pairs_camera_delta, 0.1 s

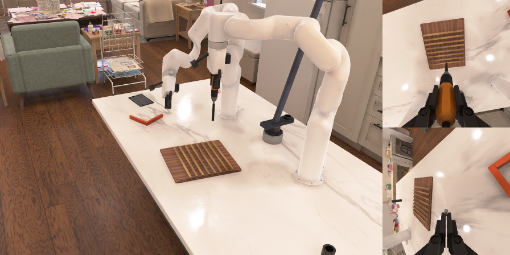R -122 -123 1965, -1 94 -33, -31 31 90, 2. L 101 -193 1563, -2 87 48, -21 -48 85, 27. Camera 1740, 2 -87 -49

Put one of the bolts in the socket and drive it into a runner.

R: position x=+10 y=+5 z=-11 rotation rx=-1.4 ry=-6.3 rz=+1.9 grip=-1 | L: position x=+0 y=+0 z=-1 grip=-25
